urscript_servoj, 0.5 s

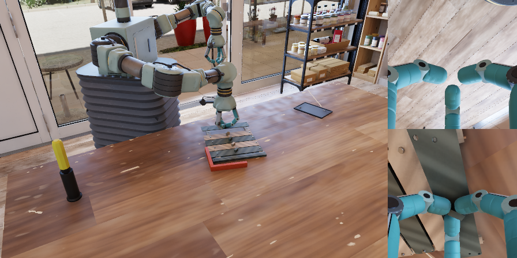R joints 84 29 -97 96 -126 97 145, 508 -129 32, 0 -1 -100, 30 95 -1, 7, tips 0 -11 132, 10 6 133, -11 6 133. L joints 113 64 -106 130 -113 105 -121, 369 296 173, 0 0 -100, -88 -47 0, 15, tips 0 15 132, 13 -8 133, -14 -8 133. Torso joints 289. Base. Camera 753 -1209 654, -29 82 -49, 95 31 -5
servoj([1.4717, 0.5130, -1.6912, 1.6745, -2.1960, 1.6990, 2.5336]) # right
rq_move(242) # right
set_thumb([0.000, -0.011, 0.132]) # right
set_index([0.010, 0.006, 0.133]) # right
set_middle([-0.011, 0.006, 0.133]) # right
servoj([1.9693, 1.1174, -1.8491, 2.2609, -1.9699, 1.8385, -2.1196]) # left
rq_move(228) # left
set_thumb([0.000, 0.015, 0.132]) # left
set_index([0.013, -0.008, 0.133]) # left
set_middle([-0.014, -0.008, 0.133]) # left
set_torso([0.289])
set_base([0.000, 0.000, 0.0000])

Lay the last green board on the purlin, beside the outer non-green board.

servoj([1.4499, 0.5031, -1.6921, 1.6648, -2.2140, 1.6806, 2.5517]) # right
rq_move(255) # right
set_index([0.007, 0.005, 0.132]) # right
set_middle([-0.008, 0.005, 0.131]) # right
set_base([0.000, 0.000, 0.0007])
